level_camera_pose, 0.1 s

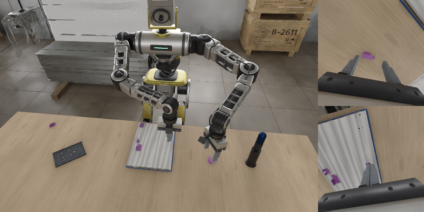R 30 770 685, -1 100 -1, 99 1 -13, 0. L 219 776 597, -6 100 -1, -33 -1 94, 67. Base. Camera 1590, -2 63 77, 100 3 0
R508693421499600499599501487000 L555694399494600499467499594067 B500500500

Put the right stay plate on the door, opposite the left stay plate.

R508693421499600499599500487000 L555698398500600500467500594067
